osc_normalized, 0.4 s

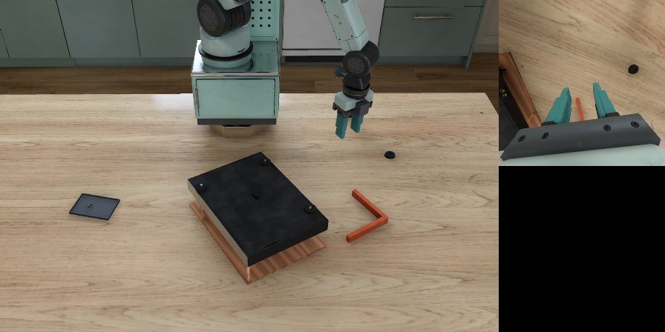R 256 310 153, -5 -3 -100, -53 84 0, 42. Camera 1460 63 1033, -77 -1 -64, -1 100 -1

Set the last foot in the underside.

[-0.215, 0.458, -0.154, 0.025, -0.024, 0.365, 0.04]
